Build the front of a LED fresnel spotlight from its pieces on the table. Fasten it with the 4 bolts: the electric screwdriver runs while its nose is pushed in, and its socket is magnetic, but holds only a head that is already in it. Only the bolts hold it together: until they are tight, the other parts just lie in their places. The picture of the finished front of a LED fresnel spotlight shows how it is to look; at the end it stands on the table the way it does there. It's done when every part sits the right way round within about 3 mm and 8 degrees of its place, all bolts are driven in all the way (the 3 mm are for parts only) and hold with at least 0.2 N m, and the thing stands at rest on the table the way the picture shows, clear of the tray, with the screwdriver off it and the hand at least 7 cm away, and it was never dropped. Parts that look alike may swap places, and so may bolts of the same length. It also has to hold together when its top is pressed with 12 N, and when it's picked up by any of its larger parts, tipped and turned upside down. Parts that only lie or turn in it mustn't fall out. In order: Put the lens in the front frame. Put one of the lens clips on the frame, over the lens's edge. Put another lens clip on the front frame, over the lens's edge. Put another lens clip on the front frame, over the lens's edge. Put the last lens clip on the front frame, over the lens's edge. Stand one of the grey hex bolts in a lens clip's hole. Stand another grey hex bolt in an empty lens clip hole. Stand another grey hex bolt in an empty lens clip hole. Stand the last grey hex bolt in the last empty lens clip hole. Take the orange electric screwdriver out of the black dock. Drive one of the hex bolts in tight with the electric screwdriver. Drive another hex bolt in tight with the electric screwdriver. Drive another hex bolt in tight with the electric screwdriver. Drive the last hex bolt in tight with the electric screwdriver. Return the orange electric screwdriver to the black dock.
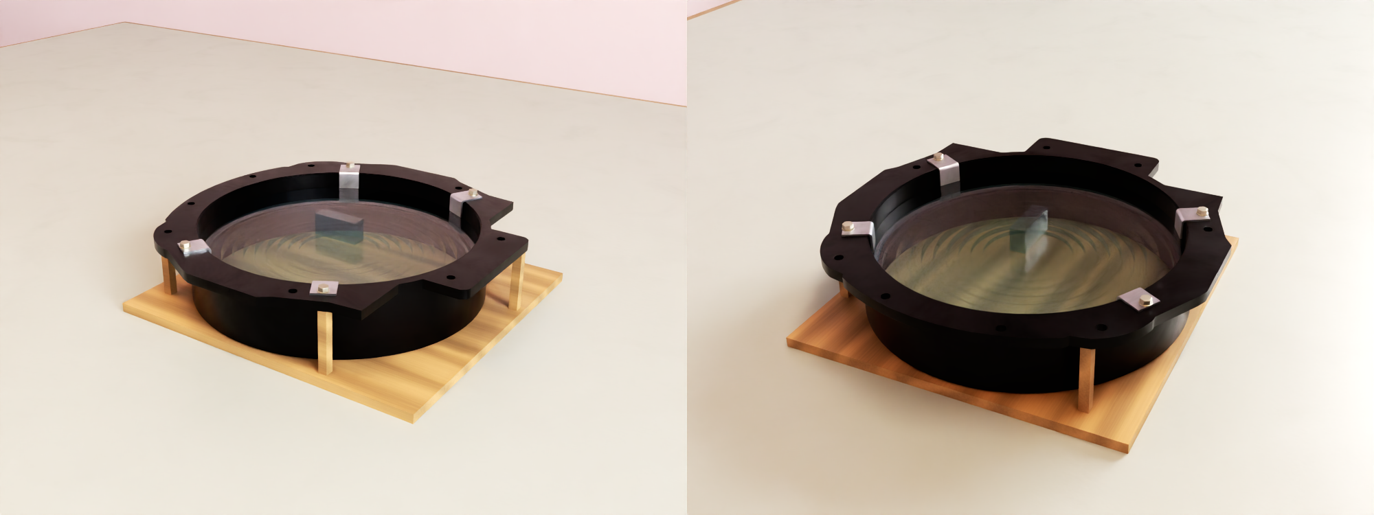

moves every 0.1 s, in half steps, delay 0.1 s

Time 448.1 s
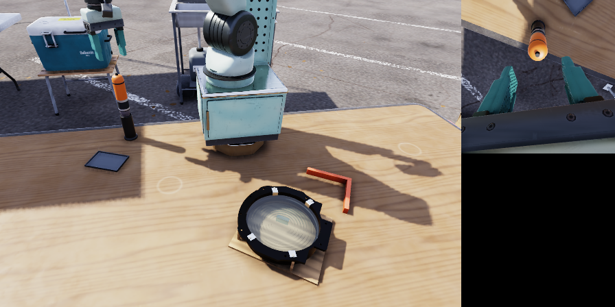C538 R415573461500600500427500431061e477465442

hold
hold
hold
hold
hold
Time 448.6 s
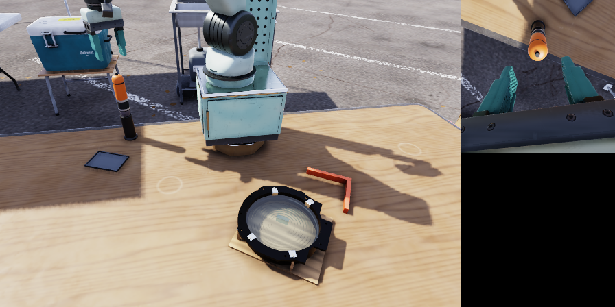C538 R415572461500600500427500431061e477465442

done
